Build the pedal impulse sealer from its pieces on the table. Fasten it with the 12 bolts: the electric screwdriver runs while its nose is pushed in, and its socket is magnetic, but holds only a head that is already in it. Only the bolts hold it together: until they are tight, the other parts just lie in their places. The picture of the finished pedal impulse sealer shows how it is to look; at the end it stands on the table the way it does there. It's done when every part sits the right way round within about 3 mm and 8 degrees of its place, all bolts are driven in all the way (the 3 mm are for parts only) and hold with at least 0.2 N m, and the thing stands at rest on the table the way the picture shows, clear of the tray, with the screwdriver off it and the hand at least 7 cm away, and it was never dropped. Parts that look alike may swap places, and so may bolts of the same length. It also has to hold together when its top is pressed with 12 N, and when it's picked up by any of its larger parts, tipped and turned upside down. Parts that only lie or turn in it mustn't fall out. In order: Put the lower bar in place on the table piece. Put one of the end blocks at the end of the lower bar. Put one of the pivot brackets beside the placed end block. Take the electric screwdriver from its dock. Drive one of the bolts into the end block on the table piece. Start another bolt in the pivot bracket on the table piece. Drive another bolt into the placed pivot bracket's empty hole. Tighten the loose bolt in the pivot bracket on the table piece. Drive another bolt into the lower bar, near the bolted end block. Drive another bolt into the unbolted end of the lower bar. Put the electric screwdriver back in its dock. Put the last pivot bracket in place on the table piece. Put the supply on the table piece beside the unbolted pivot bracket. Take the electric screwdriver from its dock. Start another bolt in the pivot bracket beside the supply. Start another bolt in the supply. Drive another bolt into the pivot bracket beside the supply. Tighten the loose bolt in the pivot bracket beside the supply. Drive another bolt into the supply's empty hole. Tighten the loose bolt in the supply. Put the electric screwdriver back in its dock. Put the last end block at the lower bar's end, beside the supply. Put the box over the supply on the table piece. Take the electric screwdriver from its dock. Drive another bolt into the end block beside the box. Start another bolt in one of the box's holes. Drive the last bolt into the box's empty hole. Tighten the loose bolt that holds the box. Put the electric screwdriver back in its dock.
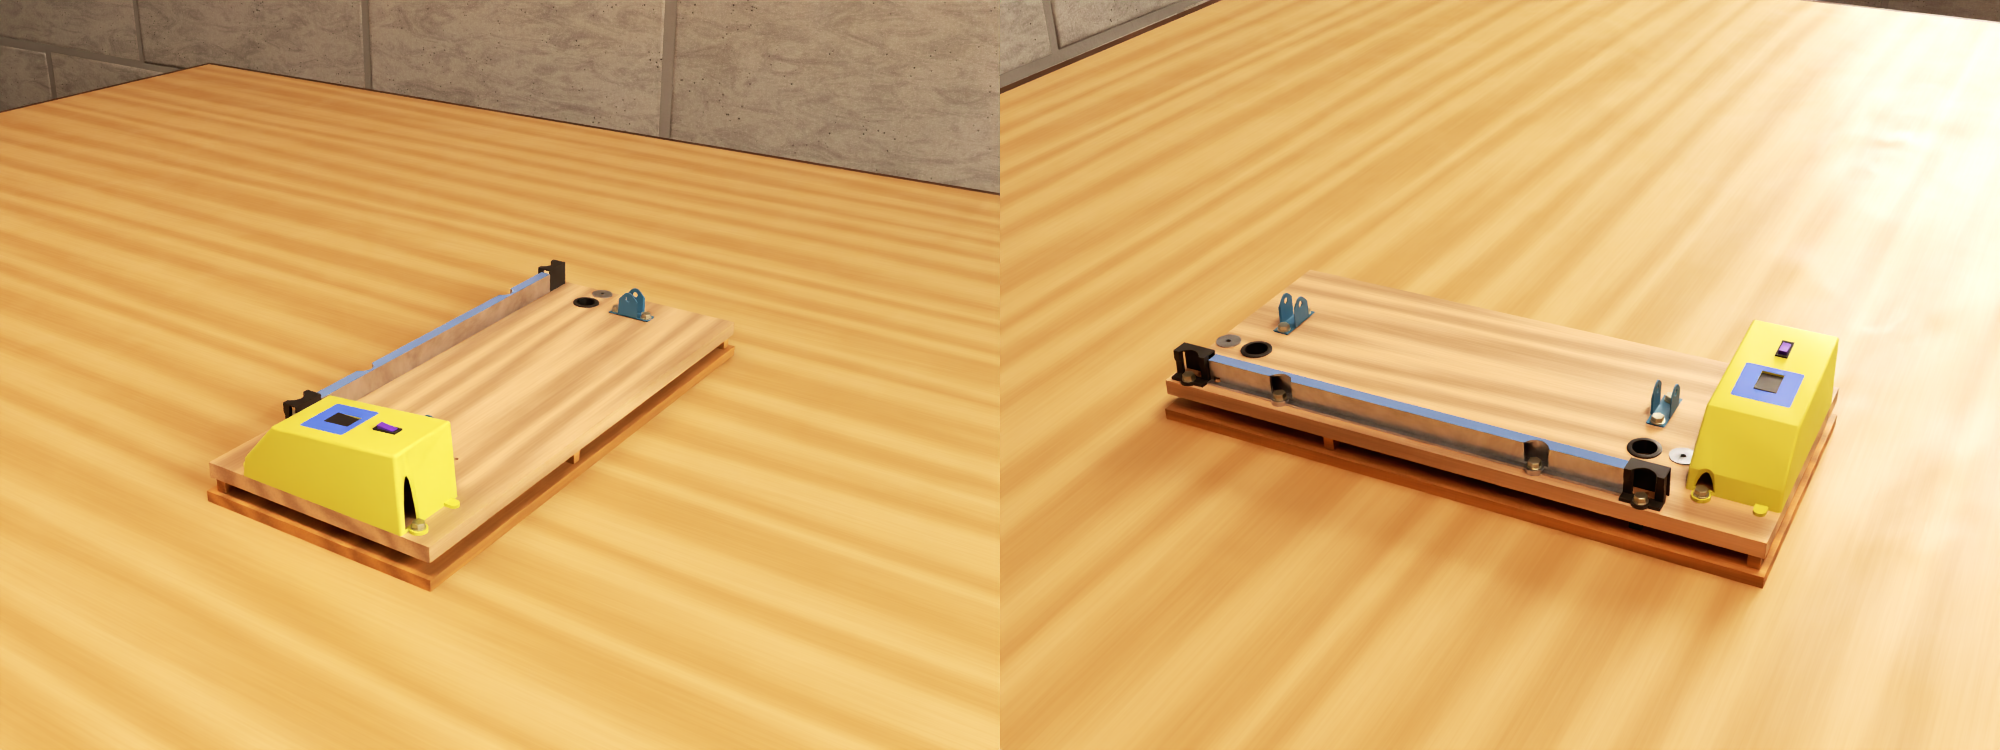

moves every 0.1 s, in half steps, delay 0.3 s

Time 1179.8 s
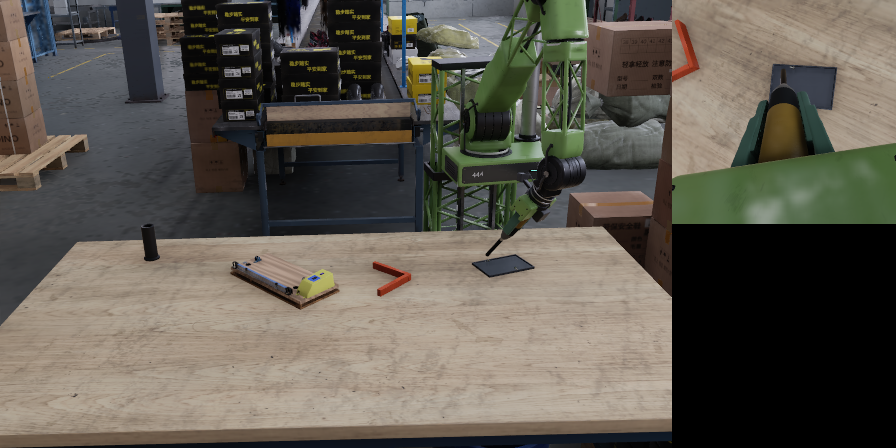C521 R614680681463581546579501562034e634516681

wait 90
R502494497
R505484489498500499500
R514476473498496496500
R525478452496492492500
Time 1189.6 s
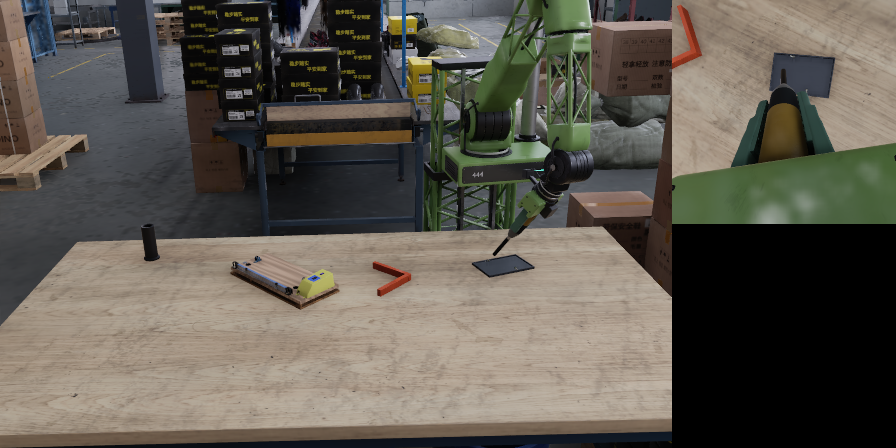C521 R621675668466586539573498568034e636512684

R543494406485476480500
R544492407486474478500
R545490409486474478500
R543490408485476480500
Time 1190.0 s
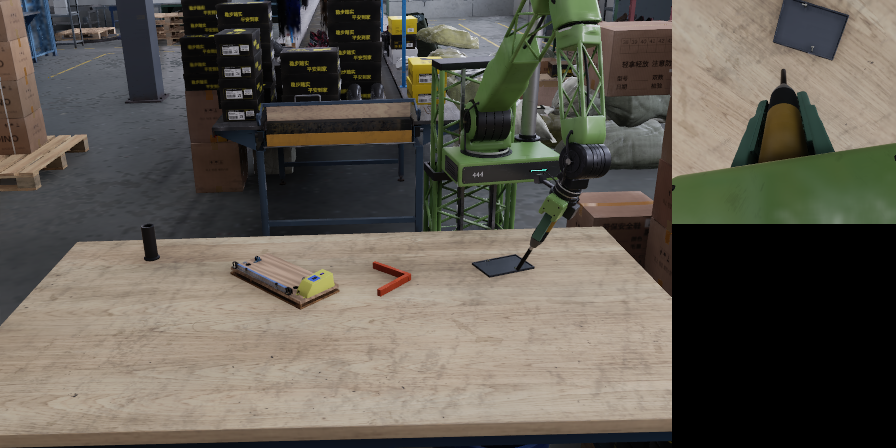C521 R629674650473593526561496579034e639512685

R544492407485476480500
R546492408486476478500
R544490411486476478500
R542488417486476481500
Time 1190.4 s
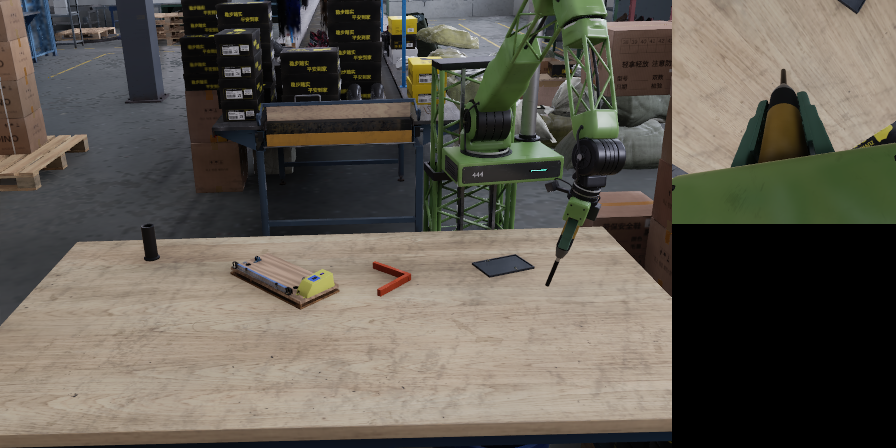C521 R639673630484598513544496589034e640513684

R538490427489480485500
R531492437491486489500
R523494448494492491500
R516494462496496495500
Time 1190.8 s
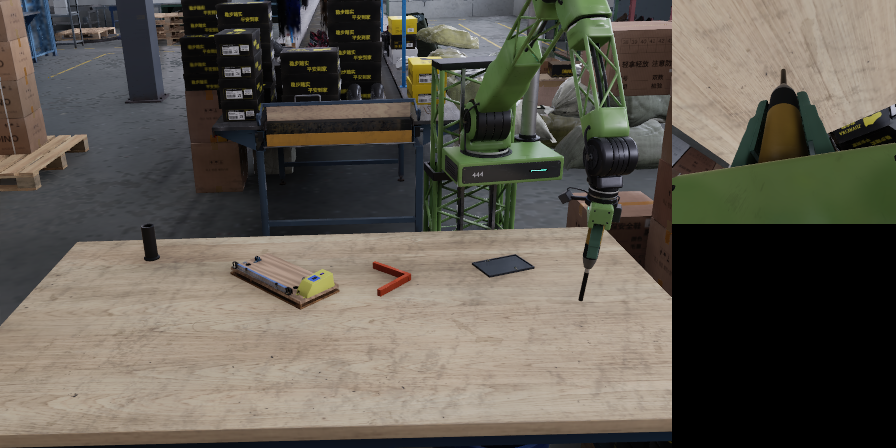C521 R649671612496600502528499596034e641516681

R510496475498498496500
R503496488498498499500
R499498497
hold
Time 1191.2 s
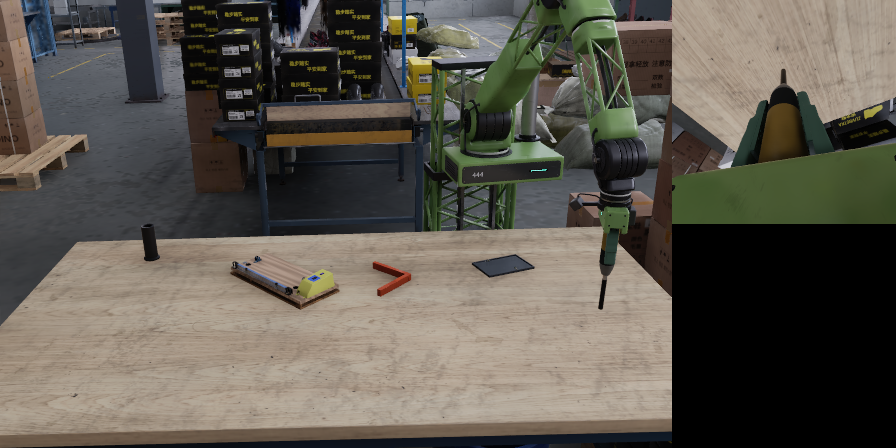C521 R653670604501600499524500597034e641519679

hold
hold
B500501498
B501505494
B502511489
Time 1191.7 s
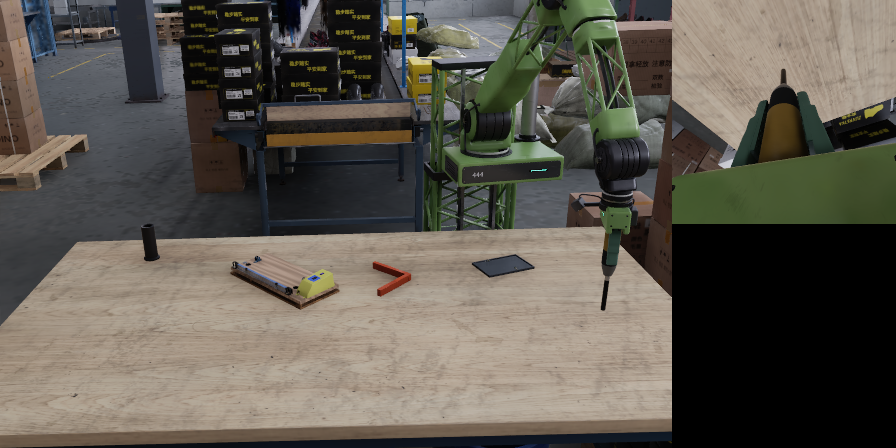C521 R653670603501600499523501597034e641519679

B502518483
B502523476
B503528471
B503534466
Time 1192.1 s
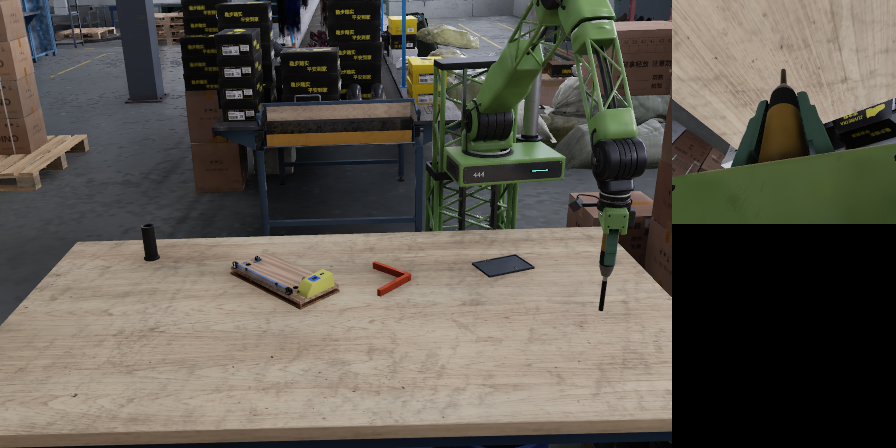C521 R651670602501600499527501596034e641519678

B502539461
B501544456
B499549452
B498554449
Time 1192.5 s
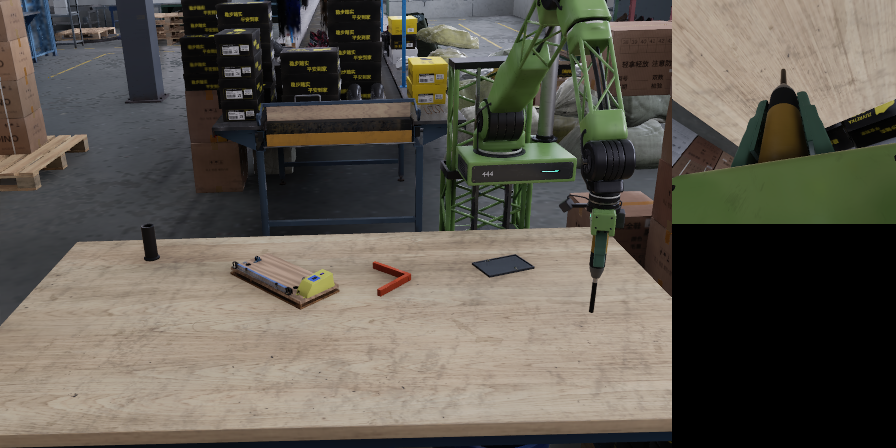C521 R643670601501600499535501594034e640519677

B496558446
B492562442
B489565440
B486567438
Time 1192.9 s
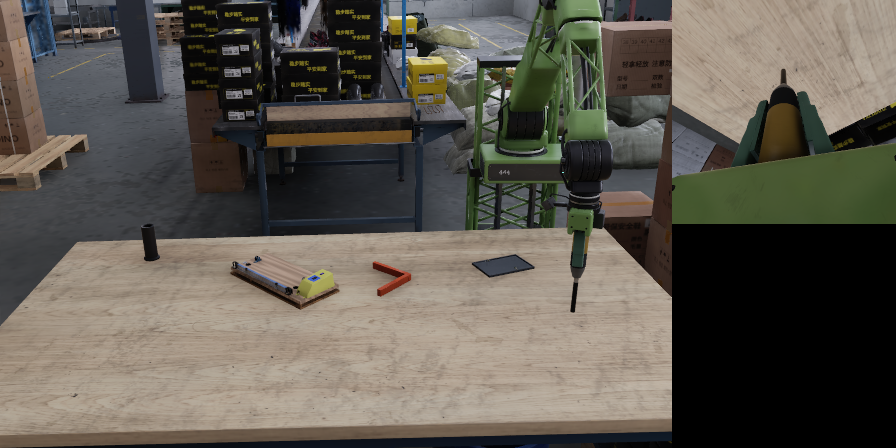C521 R631670603501600499550501586034e641519679

B482568437
B478568435
B475567435
B472565436
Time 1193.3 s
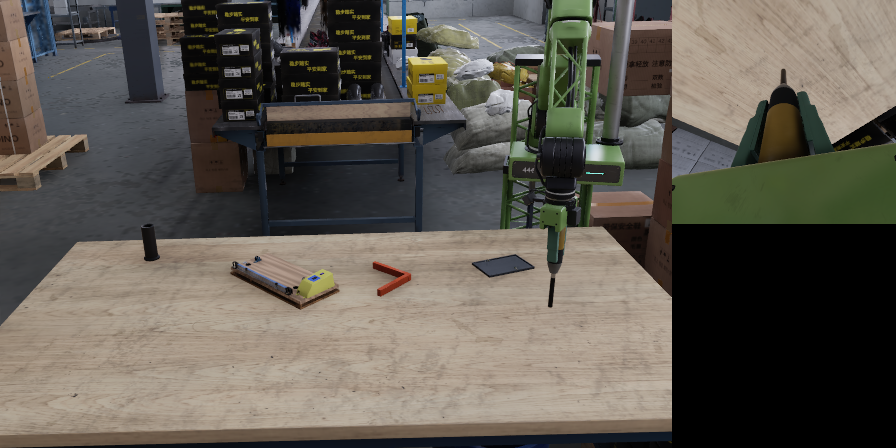C521 R621670612500600499564501577034e644519686

B469563437
B467560438
B465556439
B465552442
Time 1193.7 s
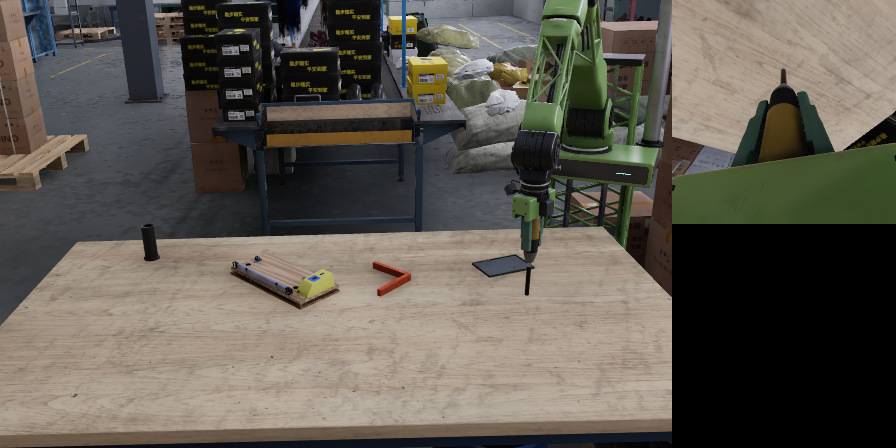C521 R612670630500600499578501563034e650519699

B465547445
B464542448
B466537451
B469532456
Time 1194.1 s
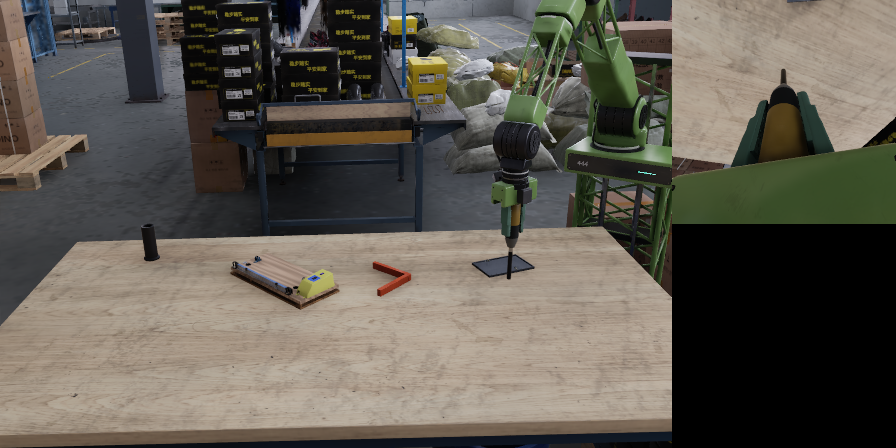C521 R607670653500600498588501547034e657519714

B471528461
B474523465
R500498500 B477519470
B482515476
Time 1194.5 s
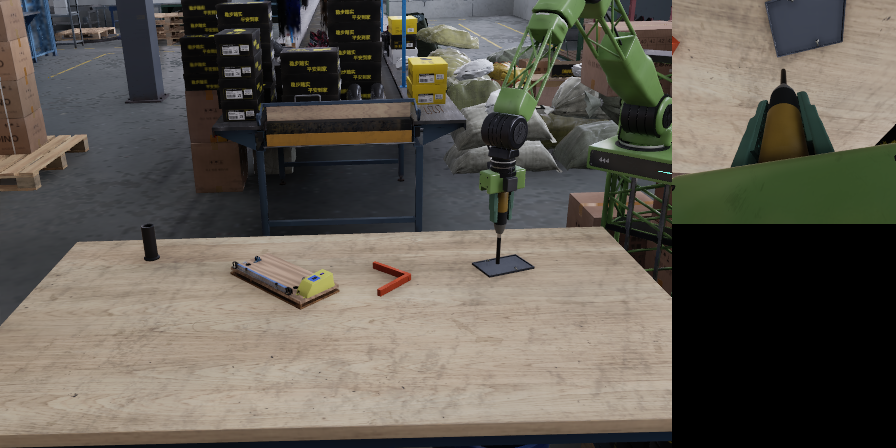C521 R606670675500600499594501534034e663519729

B486511481
B490507487
B494504493
hold
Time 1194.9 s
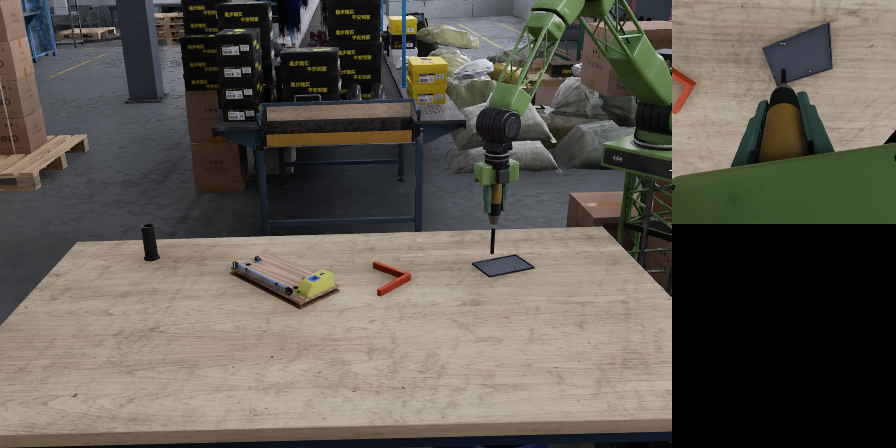C521 R606670690499600499597501526034e667519738

hold
hold
hold
hold
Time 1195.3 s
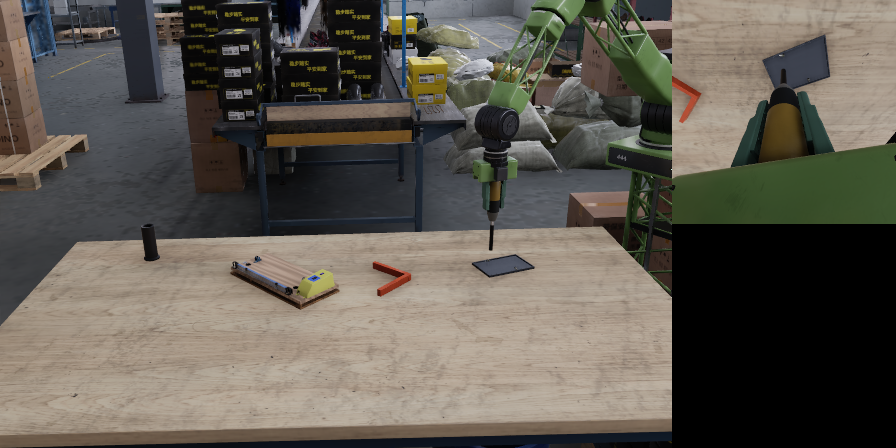C521 R606670694499600499597501524034e668519739

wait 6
R499502502
R495512507
R492520512500502500500
R489524512
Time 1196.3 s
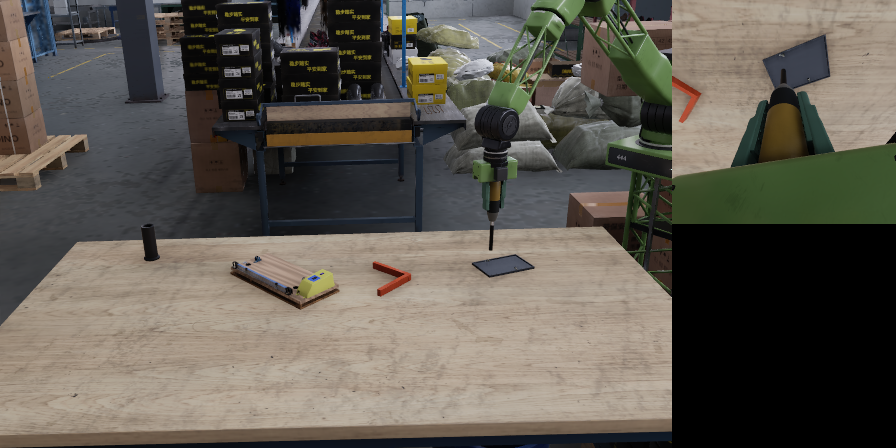C521 R606670694499600499597501524034e668519739

R492520509500502500500
hold
hold
R500498500
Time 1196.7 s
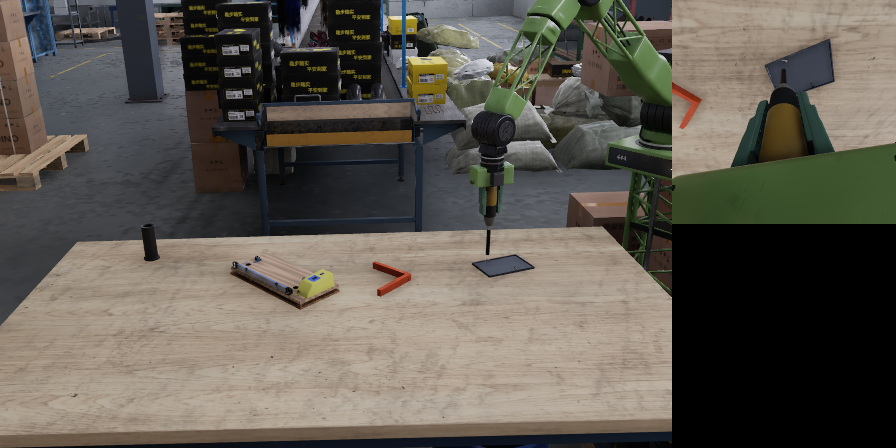C521 R604676696500600499597501522034e664522739

hold
R500498500
hold
hold
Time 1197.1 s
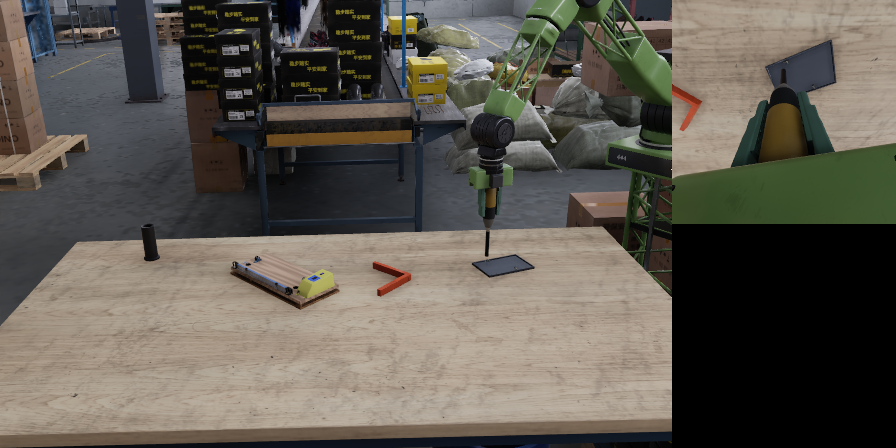C521 R604676696499600499597501522034e664522739

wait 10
R501498503
R503500507
R506502509
R509502511
R508504513
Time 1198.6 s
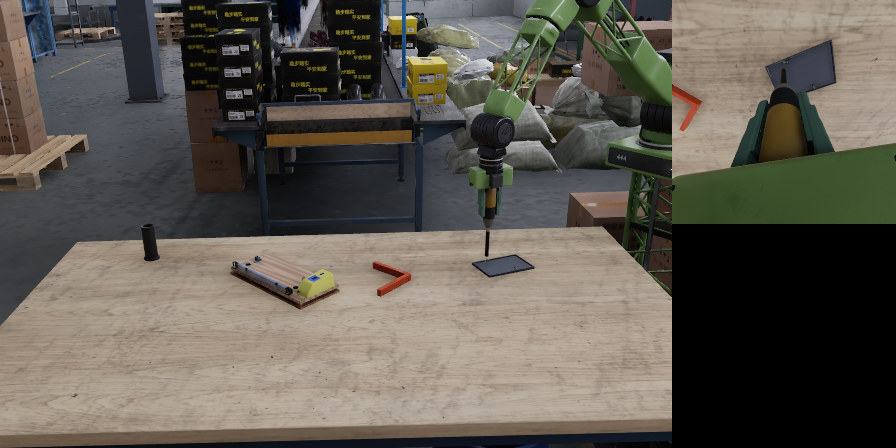C521 R604676696499600499597501522034e664522740

R505506513
R503508509
R502506504
R500504500
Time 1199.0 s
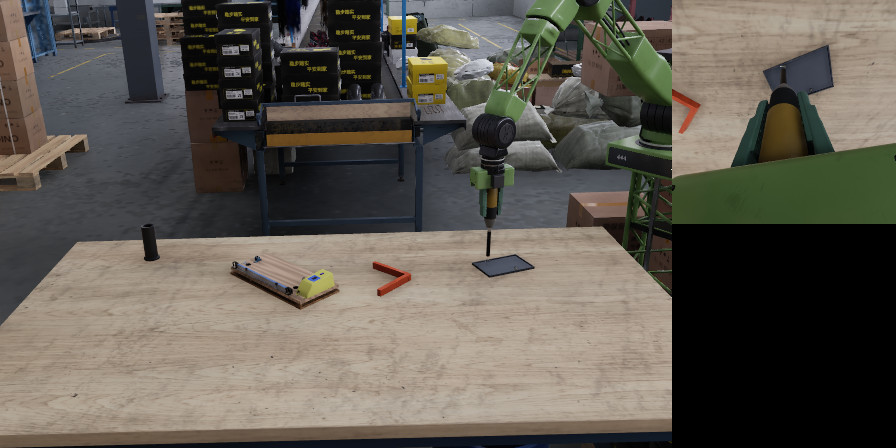C521 R606677699499600499597501522034e664522740

hold
hold
hold
hold
